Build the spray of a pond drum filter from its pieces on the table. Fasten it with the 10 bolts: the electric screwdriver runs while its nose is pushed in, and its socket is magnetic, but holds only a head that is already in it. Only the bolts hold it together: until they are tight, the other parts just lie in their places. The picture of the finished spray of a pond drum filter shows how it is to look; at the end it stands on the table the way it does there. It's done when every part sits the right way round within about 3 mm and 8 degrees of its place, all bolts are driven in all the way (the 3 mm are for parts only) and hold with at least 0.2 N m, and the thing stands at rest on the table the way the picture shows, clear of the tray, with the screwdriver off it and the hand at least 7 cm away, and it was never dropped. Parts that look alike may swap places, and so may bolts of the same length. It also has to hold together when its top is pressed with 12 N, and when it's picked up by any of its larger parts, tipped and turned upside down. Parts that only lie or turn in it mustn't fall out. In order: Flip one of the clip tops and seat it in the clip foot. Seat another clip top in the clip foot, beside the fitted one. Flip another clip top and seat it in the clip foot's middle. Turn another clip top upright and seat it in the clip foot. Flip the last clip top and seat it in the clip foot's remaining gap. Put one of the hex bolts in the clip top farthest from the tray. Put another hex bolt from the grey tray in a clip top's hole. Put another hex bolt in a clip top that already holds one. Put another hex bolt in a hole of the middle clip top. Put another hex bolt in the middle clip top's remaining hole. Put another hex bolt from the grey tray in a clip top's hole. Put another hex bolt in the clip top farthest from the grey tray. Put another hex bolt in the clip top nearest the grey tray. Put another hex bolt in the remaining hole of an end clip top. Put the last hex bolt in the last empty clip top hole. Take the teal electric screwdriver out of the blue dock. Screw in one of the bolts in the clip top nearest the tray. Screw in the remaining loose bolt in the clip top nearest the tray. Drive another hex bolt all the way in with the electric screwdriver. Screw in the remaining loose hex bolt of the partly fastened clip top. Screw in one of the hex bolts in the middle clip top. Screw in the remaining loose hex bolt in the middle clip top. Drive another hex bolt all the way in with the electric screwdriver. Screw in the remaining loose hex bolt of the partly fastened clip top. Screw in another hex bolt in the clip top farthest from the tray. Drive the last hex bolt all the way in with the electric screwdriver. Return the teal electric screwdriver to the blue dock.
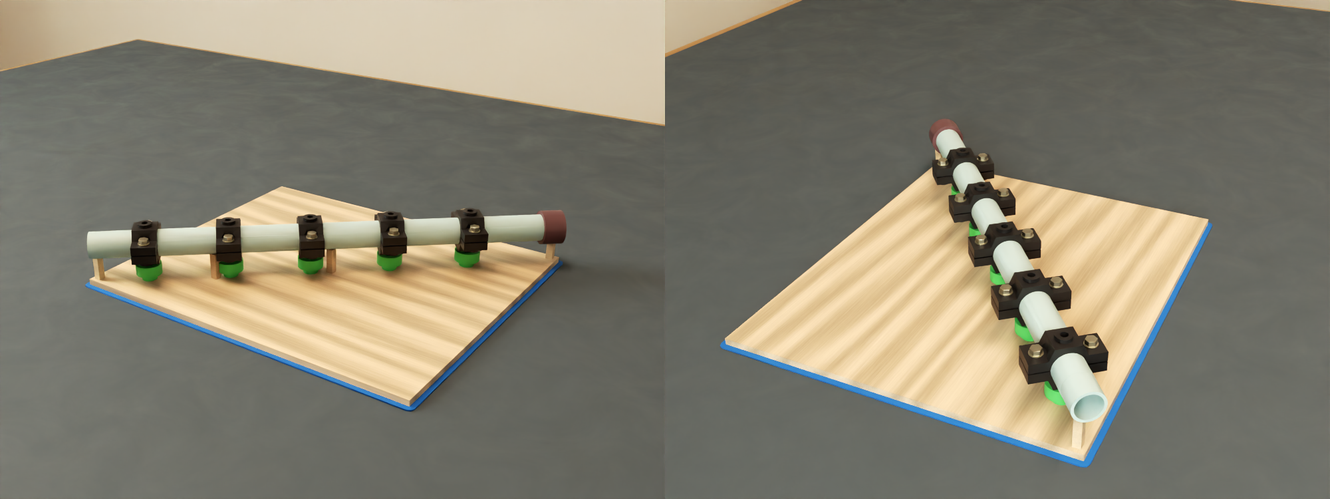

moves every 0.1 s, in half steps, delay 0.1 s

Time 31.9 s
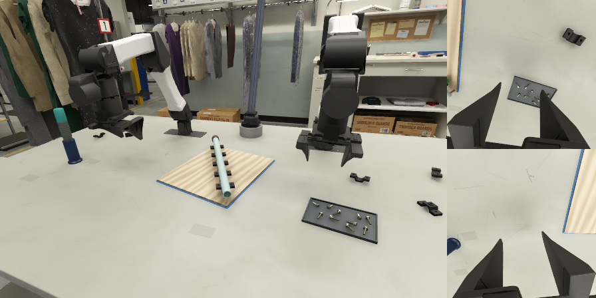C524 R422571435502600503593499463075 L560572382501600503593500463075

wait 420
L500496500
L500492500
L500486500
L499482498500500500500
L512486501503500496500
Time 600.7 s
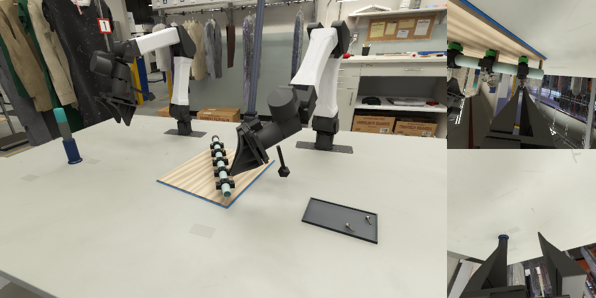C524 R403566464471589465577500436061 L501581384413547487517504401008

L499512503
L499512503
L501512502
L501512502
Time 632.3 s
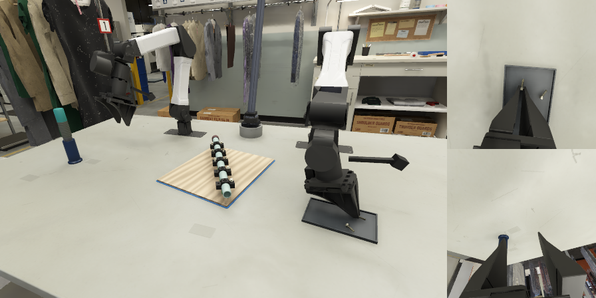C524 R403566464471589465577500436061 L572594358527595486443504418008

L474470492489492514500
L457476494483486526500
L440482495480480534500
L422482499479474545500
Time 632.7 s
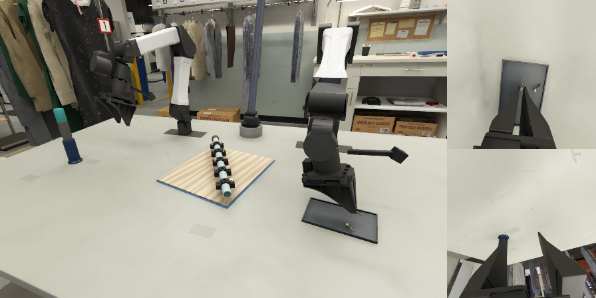C524 R403566464471589465577500436061 L568590357519597482447495415008

L408478501479472554500
L401472505482472559500
L396466509485474562500
L390464514492476563500
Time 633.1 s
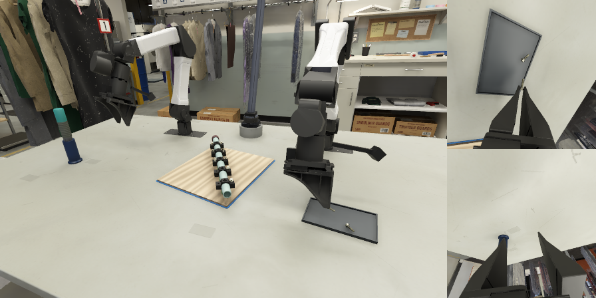C524 R403566464471589465577500436061 L551586357490595470470468410008

L387466522499480564500
L384474530506482565500
L386482540514486562500
L386492549523490558500
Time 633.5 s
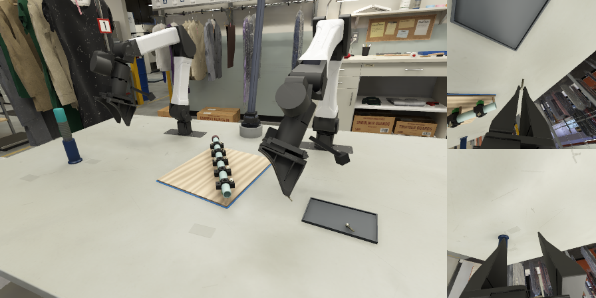C524 R403566464471589465577500436061 L529580360456582464501460408008

L390496558530494554500
L403496561532498549500
L414496560531500543500
L430498557530502535500
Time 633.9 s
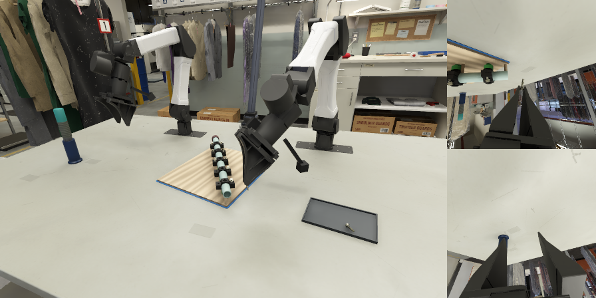C524 R403566464471589465577500436061 L510579369432568473517478404008

L444500551525504526500
L460506541519504517500
L471510531514502511500
L483514521
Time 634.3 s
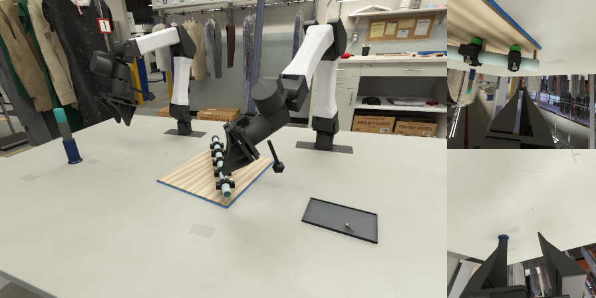C524 R403566464471589465577500436061 L496578380417553485518500402008

L491514513504500503500
L494512507
L498512505
hold
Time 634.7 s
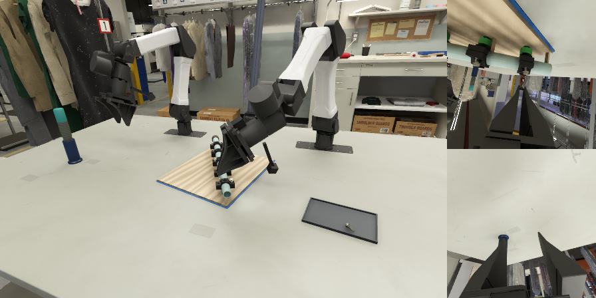C524 R403566464471589465577500436061 L493579383415551487517504402008

hold
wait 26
L497508504
L497510504
L500512504
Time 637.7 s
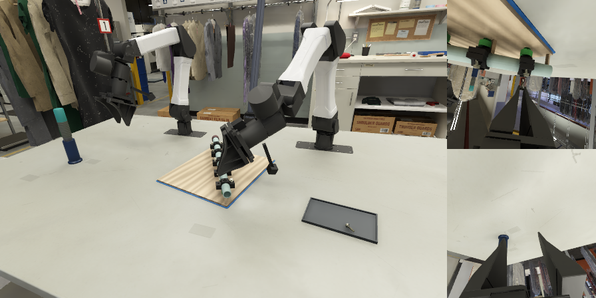C524 R403566464471589465577500436061 L493580383415551487517504402008

L498512505
L496514506
L497514504
L499514503
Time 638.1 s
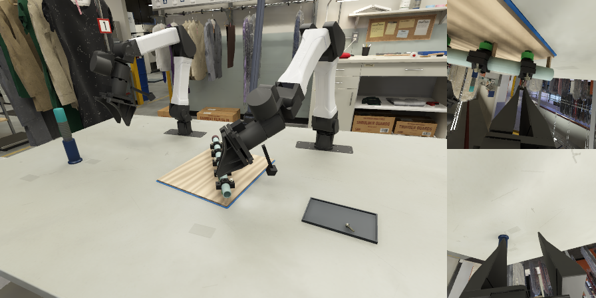C524 R403566464471589465577500436061 L493581384415551487517504402008

L501514502
L501514502
L500512504
L501512502
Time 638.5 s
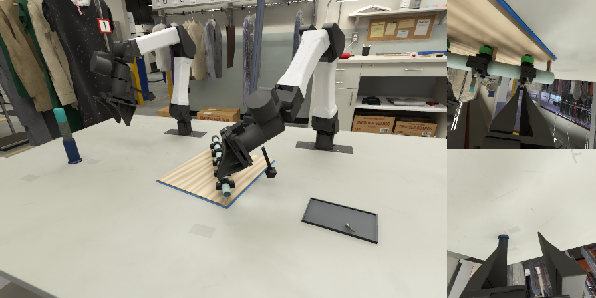C524 R403566464471589465577500436061 L493583384415551487517504402008

L499512503
hold
L500510504
hold
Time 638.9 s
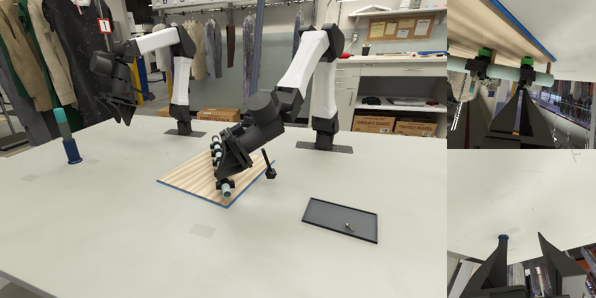C524 R403566464471589465577500436061 L493583383415551487517504402008

hold
hold
hold
hold
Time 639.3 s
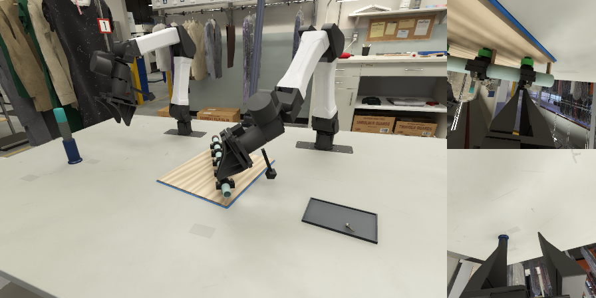C524 R403566464471589465577500436061 L493584384415551487517504402008

hold
hold
hold
hold
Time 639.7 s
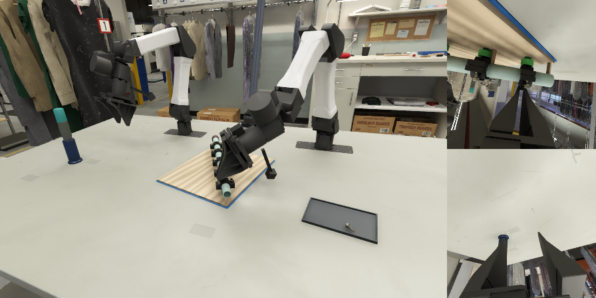C524 R403566464471589465577500436061 L493584384415551487517504402008

hold
hold
hold
hold
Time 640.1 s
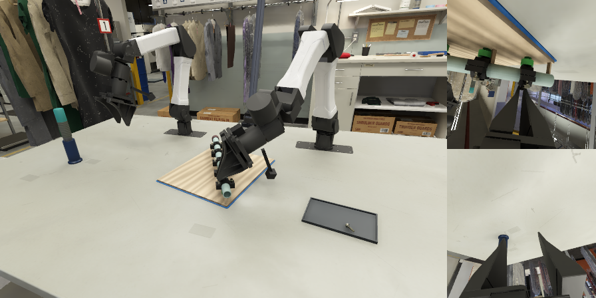C524 R403566464471589465577500436061 L493584384415551487517504402008

hold
hold
hold
hold
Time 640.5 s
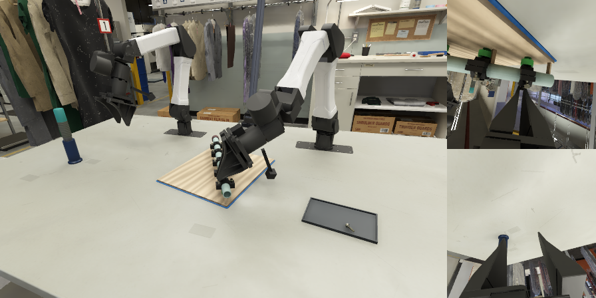C524 R403566464471589465577500436061 L493584384415551487517504402008

hold
hold
hold
hold
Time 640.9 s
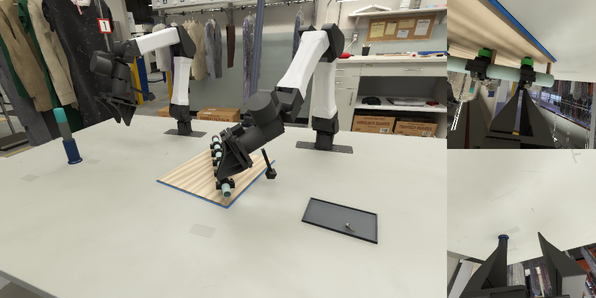C524 R403566464471589465577500436061 L493584384415551487517504402008

hold
hold
hold
hold
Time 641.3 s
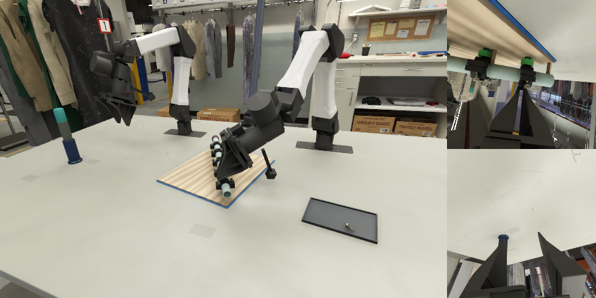C524 R403566464471589465577500436061 L493584384415551487517504402008

hold
hold
hold
L499510503
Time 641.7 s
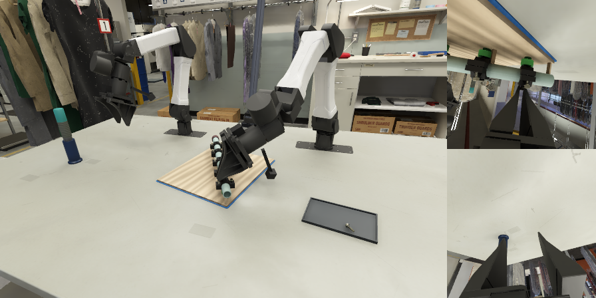C524 R403566464471589465577500436061 L493584384415551487517504402008

hold
L501510502502500499514
L501508502502500499504
hold
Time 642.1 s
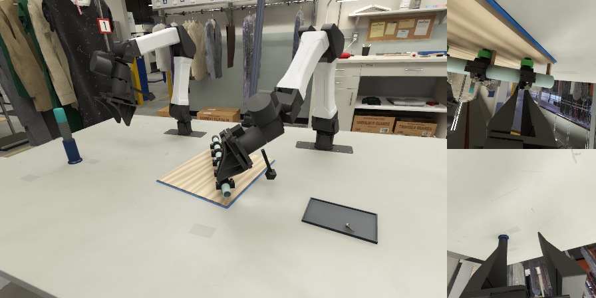C524 R403566464471589465577500436061 L493584383415551487517504402022

hold
hold
hold
hold
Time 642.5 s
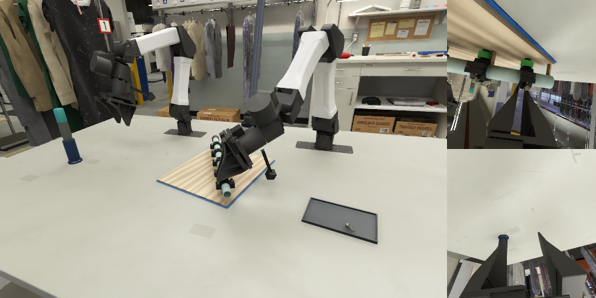C524 R403566464471589465577500436061 L493584384415551487517504402012

hold
hold
hold
hold
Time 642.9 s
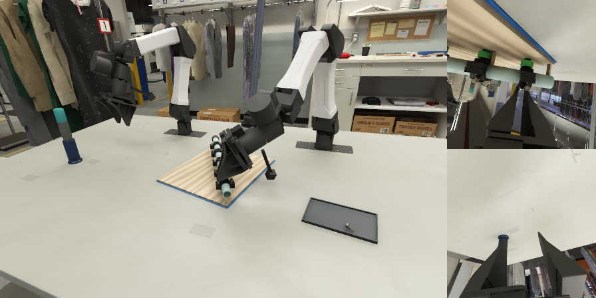C524 R403566464471589465577500436061 L493584384415551487517504402012

hold
hold
hold
hold
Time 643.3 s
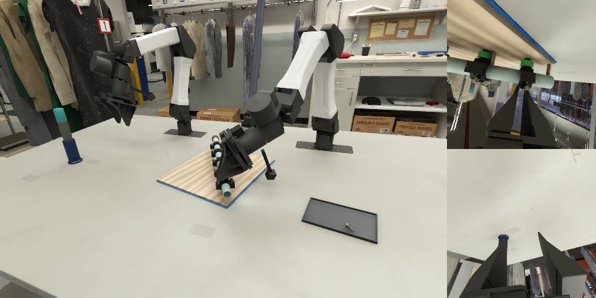C524 R403566464471589465577500436061 L493584384415551487517504402012

hold
hold
hold
hold
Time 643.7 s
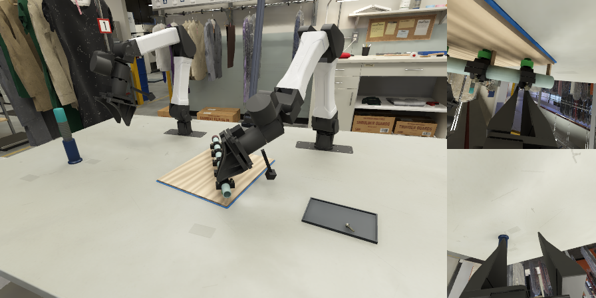C524 R403566464471589465577500436061 L493584384415551487517504402012

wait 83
L499502503
L500492500500500500500
L499482498
L496474502
L500466496
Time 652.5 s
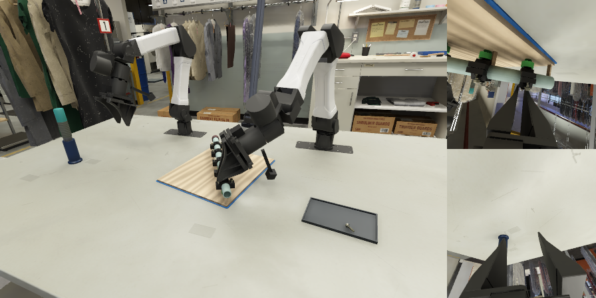C524 R403566464471589465577500436061 L493584384415551487517504402012

L504458489498496501500
L509460481504488498500
L529476462514472491500
L549498448524458484500
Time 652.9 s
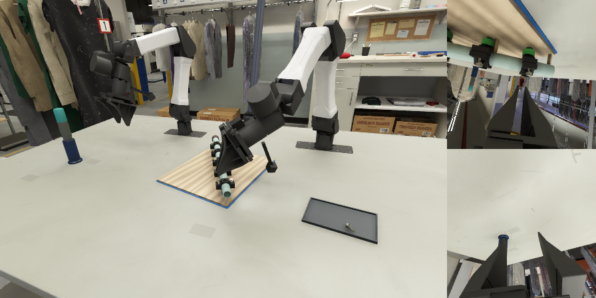C524 R403566464471589465577500436061 L494578382416553486520506402012

L566514438530444479500
L575524434532436478500
L582530435532432478500
L588532439531432481500
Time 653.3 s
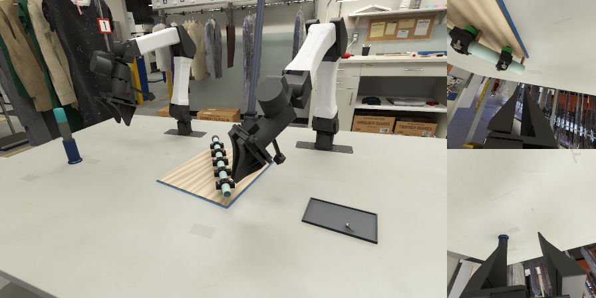C524 R403566464471589465577500436061 L505580371431566470554518418012

L593530443529430482500
L595526449526430481500
L598520454524430480500
L602518459522428481500
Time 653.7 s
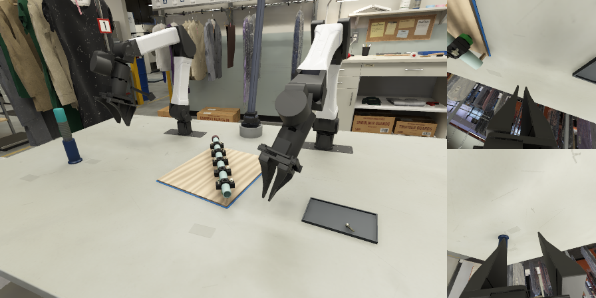C524 R403566464471589465577500436061 L523585360459581458587521456012

L605514464519428480500
L605512470517430479500
L599508476511438481500
L589506483509444482504
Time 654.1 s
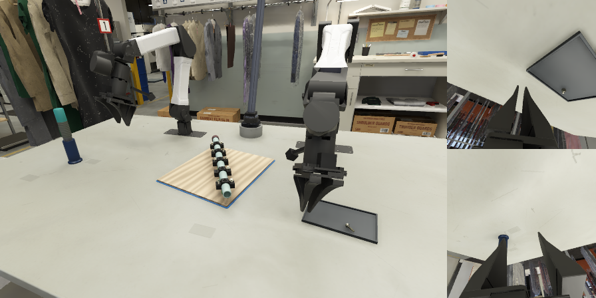C524 R403566464471589465577500436061 L544588353492590457599511505012

L577506486506452484500
L564506490505462487500
L550508494504472489500
L535510495501478493500
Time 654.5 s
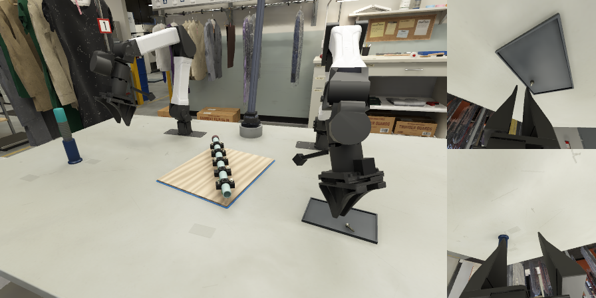C524 R403566464471589465577500436061 L559589351516591463593500538016

L521514497
L511514499501494497503
L505516502
L504514503502498499496
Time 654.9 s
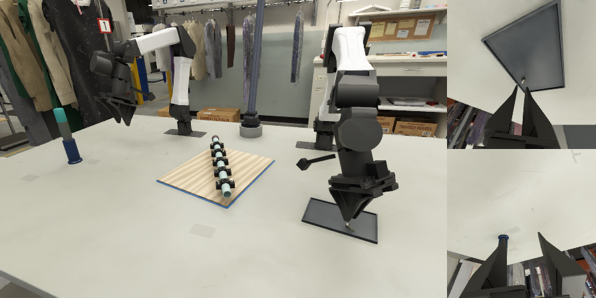C524 R403566464471589465577500436061 L564591350522591464589497546018

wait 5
L500506500
hold
hold
hold
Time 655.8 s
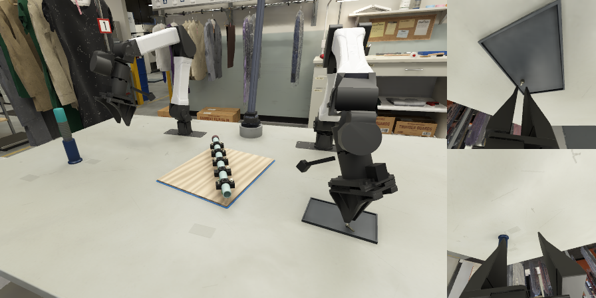C524 R403566464471589465577500436061 L564592350522591465588496547014

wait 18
L503512501503504501500
L503518501503506501500
L501522502502506499500
L501522502
L503520501
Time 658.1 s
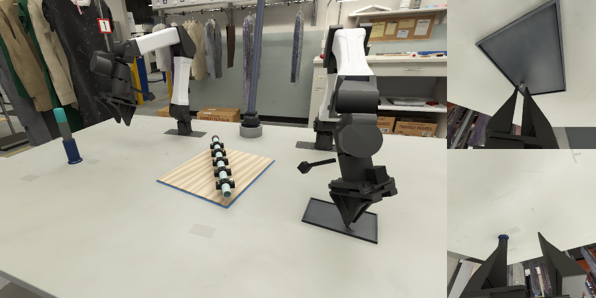C524 R403566464471589465577500436061 L564593350521591465590496544014

L500518500
hold
hold
L501508502500500500486
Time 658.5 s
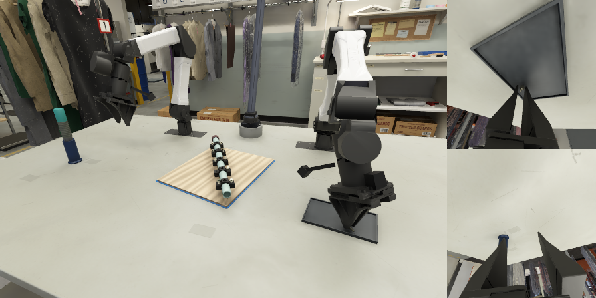C524 R403566464471589465577500436061 L564596350521591465590496544014

L501508502
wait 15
L501504502
L500490500500500500500
L500480500
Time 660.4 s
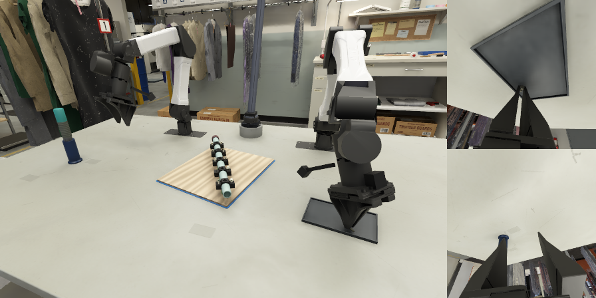C524 R403566464471589465577500436061 L564595350521591464590497544008

L501476497
L499476498497496499500
L489480505496486500500
L490486511496476500500
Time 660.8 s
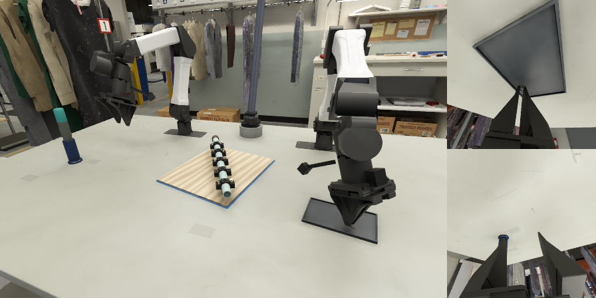C524 R403566464471589465577500436061 L564593350522591465590496544008

L488488517496468500500
L490490516496468500500
L493490512495472498500
L494494507496482497500
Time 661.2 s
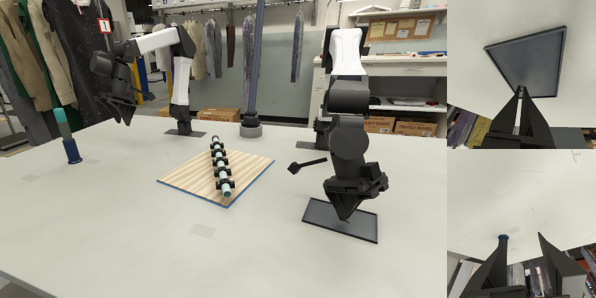C524 R403566464471589465577500436061 L562593353528591468581496558008

L497502504497490499500
L500512500
L500516500500500500500
L499516503
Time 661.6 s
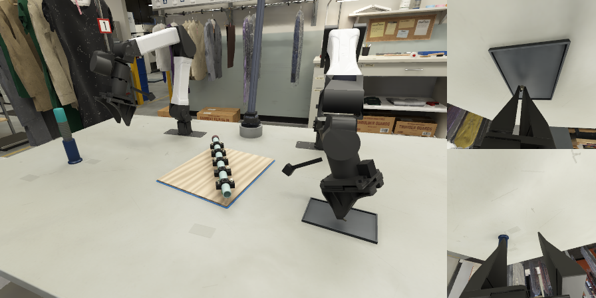C524 R403566464471589465577500436061 L562593355532590470574496567008

L499516503
L500516504502500499515
L499512503502500499505
hold
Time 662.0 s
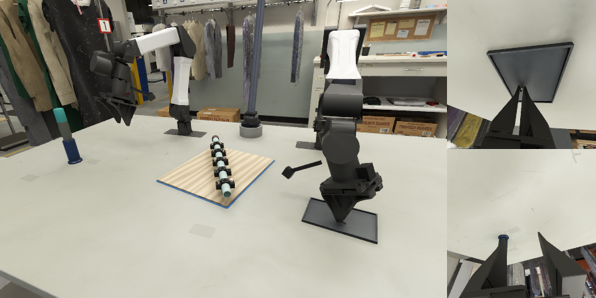C524 R403566464471589465577500436061 L561595355531590470574497567010

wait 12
L501504502
L500496500500500500500
L502486499
L497478499
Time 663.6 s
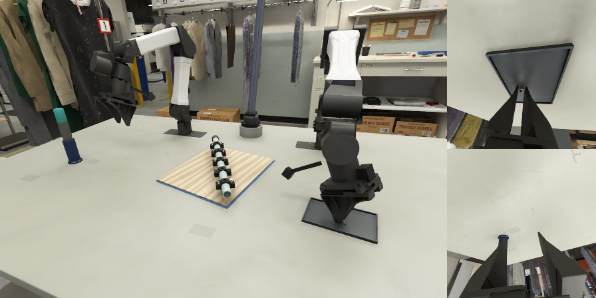C524 R403566464471589465577500436061 L562595355531590470574497567013

L496472497
L499466498500506500500
L496462506503516496500
L502470514511534490500
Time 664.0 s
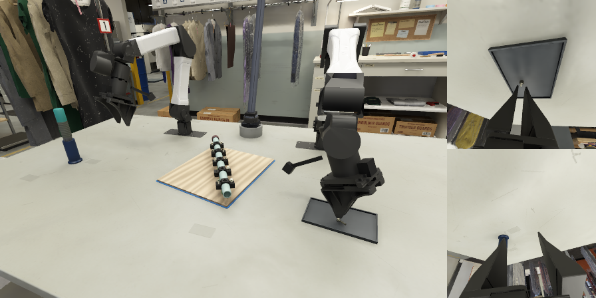C524 R403566464471589465577500436061 L561591355531590471576495565013

L507484523518552487500
L511492524523568483500
L513494523526580479500
L514496520527584478500
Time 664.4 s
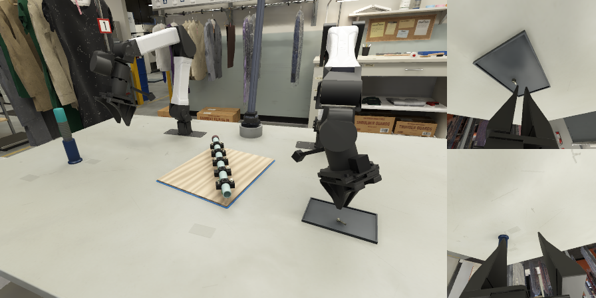C524 R403566464471589465577500436061 L563589359530591471593479531013

L516498519529586477500
L518498514529586477500
L517496508529586477500
L512494501527586478500
